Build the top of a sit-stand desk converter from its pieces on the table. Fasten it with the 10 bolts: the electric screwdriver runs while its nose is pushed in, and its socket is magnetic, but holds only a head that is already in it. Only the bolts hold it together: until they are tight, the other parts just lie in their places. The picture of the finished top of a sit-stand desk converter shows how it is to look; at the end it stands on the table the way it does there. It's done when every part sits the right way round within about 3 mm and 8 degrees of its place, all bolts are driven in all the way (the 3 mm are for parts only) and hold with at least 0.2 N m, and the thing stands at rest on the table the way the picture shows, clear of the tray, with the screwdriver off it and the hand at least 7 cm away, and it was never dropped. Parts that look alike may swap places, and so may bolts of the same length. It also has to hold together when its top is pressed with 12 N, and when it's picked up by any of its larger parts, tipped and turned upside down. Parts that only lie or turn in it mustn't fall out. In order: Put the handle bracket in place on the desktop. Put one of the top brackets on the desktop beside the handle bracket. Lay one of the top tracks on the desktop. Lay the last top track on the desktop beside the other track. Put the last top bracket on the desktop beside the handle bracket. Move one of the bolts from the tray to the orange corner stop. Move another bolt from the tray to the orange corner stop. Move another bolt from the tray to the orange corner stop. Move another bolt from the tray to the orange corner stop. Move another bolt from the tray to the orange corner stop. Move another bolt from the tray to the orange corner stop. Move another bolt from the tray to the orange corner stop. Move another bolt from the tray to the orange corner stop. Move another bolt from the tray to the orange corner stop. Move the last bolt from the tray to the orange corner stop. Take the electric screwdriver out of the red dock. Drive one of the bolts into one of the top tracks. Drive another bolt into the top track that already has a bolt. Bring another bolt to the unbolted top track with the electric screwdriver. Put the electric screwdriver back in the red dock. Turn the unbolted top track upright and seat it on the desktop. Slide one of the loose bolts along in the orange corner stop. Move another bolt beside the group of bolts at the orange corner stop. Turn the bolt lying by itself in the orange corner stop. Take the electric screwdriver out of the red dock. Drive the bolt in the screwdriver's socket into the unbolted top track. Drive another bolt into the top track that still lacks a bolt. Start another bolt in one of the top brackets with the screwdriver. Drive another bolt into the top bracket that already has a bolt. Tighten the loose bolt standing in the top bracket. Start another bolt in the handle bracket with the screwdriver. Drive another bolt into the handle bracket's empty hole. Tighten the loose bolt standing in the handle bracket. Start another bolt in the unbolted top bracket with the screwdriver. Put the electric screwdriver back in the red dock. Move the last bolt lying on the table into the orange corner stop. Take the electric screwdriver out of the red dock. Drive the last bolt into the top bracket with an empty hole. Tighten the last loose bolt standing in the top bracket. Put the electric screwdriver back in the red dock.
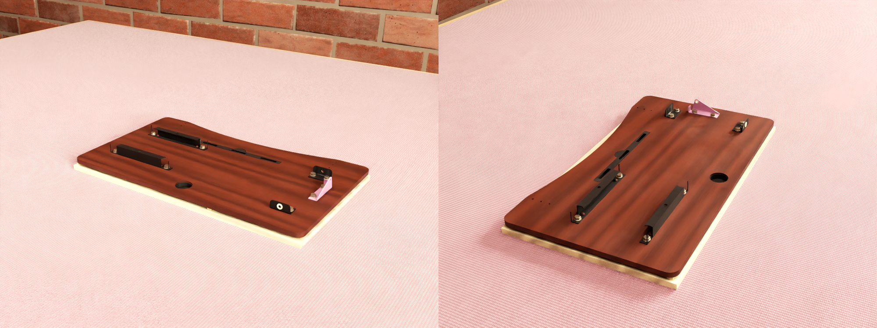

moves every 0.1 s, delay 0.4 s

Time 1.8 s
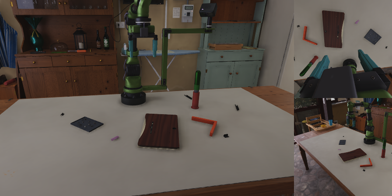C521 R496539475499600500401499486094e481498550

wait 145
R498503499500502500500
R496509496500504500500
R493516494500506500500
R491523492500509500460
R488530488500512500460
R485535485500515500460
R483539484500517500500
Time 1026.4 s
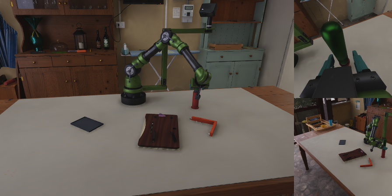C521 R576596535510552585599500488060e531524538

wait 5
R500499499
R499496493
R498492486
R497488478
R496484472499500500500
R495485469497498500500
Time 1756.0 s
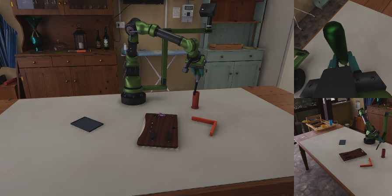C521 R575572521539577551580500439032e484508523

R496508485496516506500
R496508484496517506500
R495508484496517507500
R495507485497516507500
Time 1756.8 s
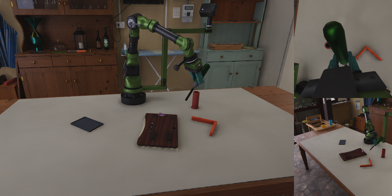C521 R571580508539590518540501408032e486502536

R495508486500517506500
R495508486500518506500
R495508486500518505500
R495508487501517505500
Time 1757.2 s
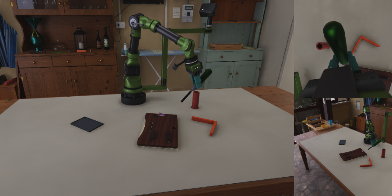C521 R569584502532594507515502401032e488502537

R495507487501518505500
R495507487501518504500
R495506486502518504500
R495506486502518504500
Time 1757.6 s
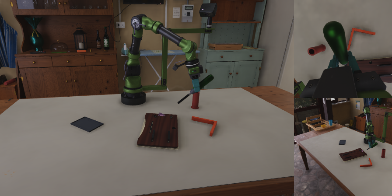C521 R566588496524597499487502401032e491503535

R496506488502517503500
R495507488502517502500
R495507488502518502500
R495507487502518502500
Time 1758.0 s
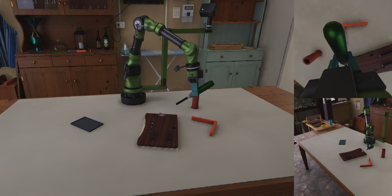C521 R564591490516599496461503408032e495505533

R495505487502518502500
R495505488502518502500
R495505488501518501500
R495505487501518501500
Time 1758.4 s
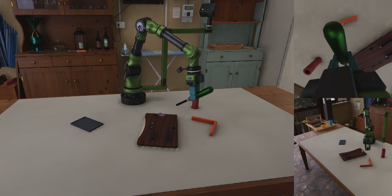C521 R562595484511599496437504422032e498507530

R495506486502518501500
R496506487502518500500
R496506488501519500500
R496506487501519500500
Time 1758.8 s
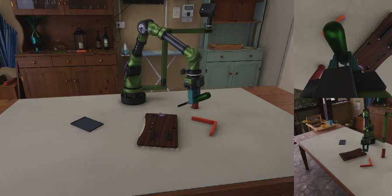C521 R559598479507600496418504443032e500510527

R496506487501518500500
R496505487501518500500
R496506488501518500500
R496506487500518499500
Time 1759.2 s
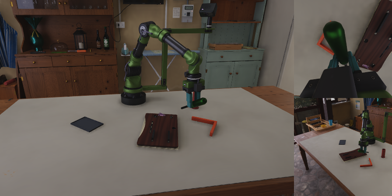C521 R557601473506600497405505469032e502512524

R496506486500518499500
R495506486500518500500
R495507486500518500500
R496507487500517499500
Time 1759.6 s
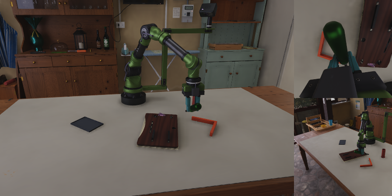C521 R555604468505600498400505497032e504515521

R496506489499515500500
R497506492499512500500
R498506494500508500500
R498505496500505500500
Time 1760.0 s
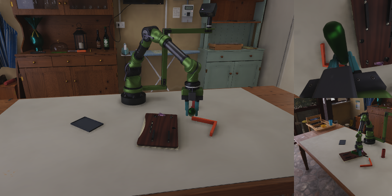C521 R553607462505600497403506524032e506518518

R499502498
hold
hold
R500499500500500500500
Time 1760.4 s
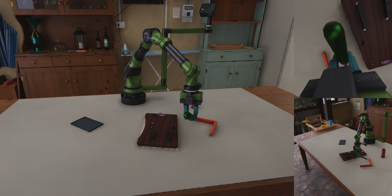C521 R552610458505600496409506542032e507520516

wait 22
R501500501
R503503502
R504505503
R503505503
R501503502
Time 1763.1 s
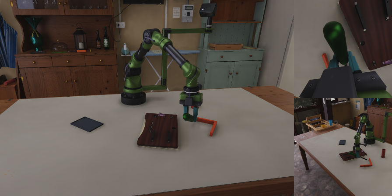C521 R551611457505600496410506544032e507520516

R501502502
R501502501
R500501501
hold
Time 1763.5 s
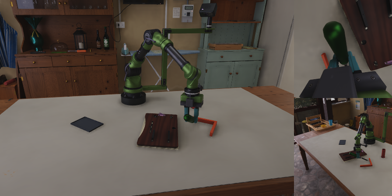C521 R553613458505600496410506544032e508521516

hold
hold
hold
hold
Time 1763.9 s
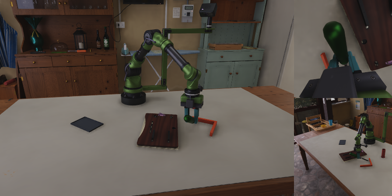C521 R553614459505600496410506544032e508521516

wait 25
R500499500
R500498500500501503500
R499497499502503506500
R499498499504505509500
R499499500505507510500
R499499499505507510500
R500499500504505508500
